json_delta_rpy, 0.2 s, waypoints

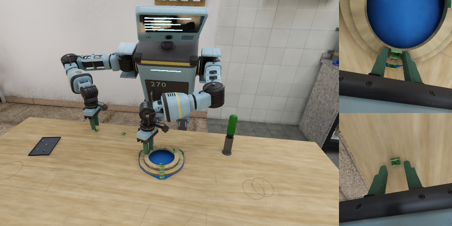R 341 -377 35, 0 0 -100, 100 2 0, 34. L 508 -32 37, 0 1 -100, 94 -35 0, 30. Base. Camera 1271 146 656, -88 -9 -47, -12 99 2

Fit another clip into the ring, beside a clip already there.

{"right": {"position": {"x": -0.1, "y": 0.0, "z": 0.3}, "rotation": {"roll": 0.0, "pitch": -0.3, "yaw": 0.0}}, "left": {"position": {"x": -0.2, "y": 0.0, "z": 1.8}, "rotation": {"roll": 0.4, "pitch": -0.1, "yaw": 0.0}}, "base": {"forward": 0.1, "left": 0.7, "turn_left": 0.0}}
